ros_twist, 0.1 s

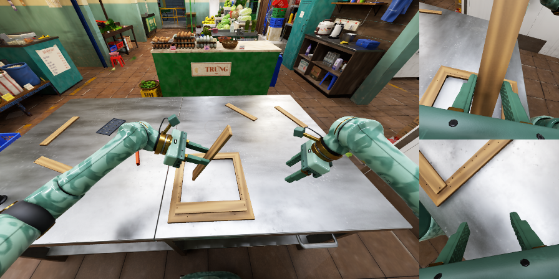R 427 -296 140, 11 32 -94, 89 -45 -5, 64. L 455 2 205, 0 -89 -46, -100 0 1, 38. Base. Head -2 45. Camera 167 -3 566, 71 -3 -71, -4 -100 0

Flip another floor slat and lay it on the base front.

right_twist: {linear: {x: -0.013, y: -0.069, z: -0.012}, angular: {x: -0.33, y: 0.02, z: -0.13}}
right_gripper: {position: 0.064}
left_twist: {linear: {x: -0.055, y: -0.020, z: -0.139}, angular: {x: 1.09, y: 0.01, z: 0.00}}
left_gripper: {position: 0.028}
cmd_vel: {linear: {x: 0.000, y: 0.000}, angular: {z: 0.00}}
head: {pan: 0.00, tilt: 0.00}
